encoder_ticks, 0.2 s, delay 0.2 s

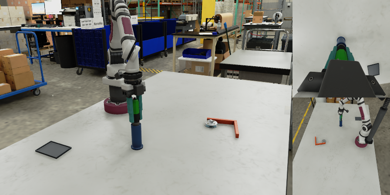R joints 44 29 103 -12 52 -39, 296 -283 126, 4 -2 -100, -34 -94 0, 27. Camera 748 -943 504, -49 80 -35, 86 51 -3
2551,2382,3224,1907,2643,1604,27

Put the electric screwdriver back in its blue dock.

2555,2385,3222,1912,2647,1595,50
